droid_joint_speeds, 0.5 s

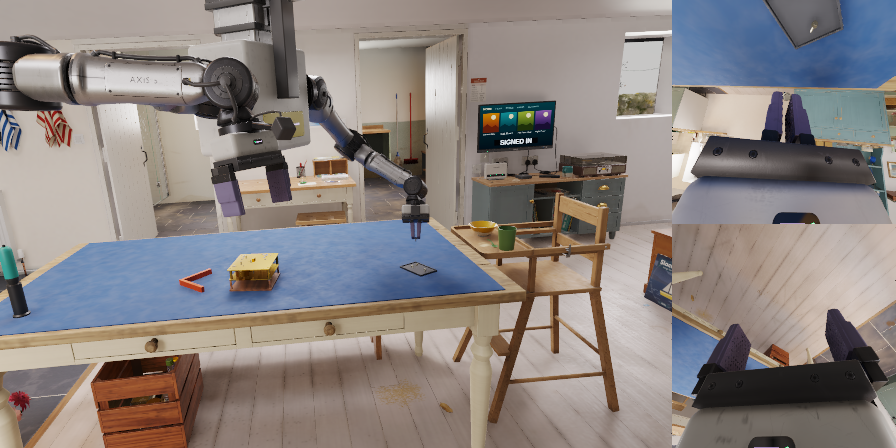R joints 73 102 -78 128 84 -76 37, 330 -499 453, 17 -3 -98, -17 -99 0, 94. L joints -8 61 -24 97 86 -52 106, 345 394 139, 13 -49 -86, 97 23 1, 8. Torso joints 696. Base. Camera 719 -1045 587, -41 87 -26, 91 41 -5

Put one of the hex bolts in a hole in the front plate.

[0.00, 0.00, 0.00, 0.00, 0.00, 0.00, 0.00, 0.00, 0.01, 0.04, -0.01, 0.07, -0.07, -0.02, 0.11, 0.99, 0.000, 0.000, 0.000, 0.000]
